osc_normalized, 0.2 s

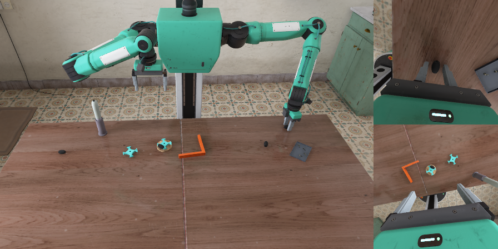R 474 -163 361, 0 0 -100, 0 -100 0, 110. L 329 541 19, 0 0 -100, 99 15 0, 38. Base. Camera 1443 -4 989, -76 -1 -65, 0 100 0

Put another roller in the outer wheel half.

[0.000, 0.000, 0.000, 0.000, 0.000, 0.000, -1.00, -0.001, 0.001, -0.002, 0.000, 0.000, 0.000, 0.79, 0.000, 0.000, 0.000]
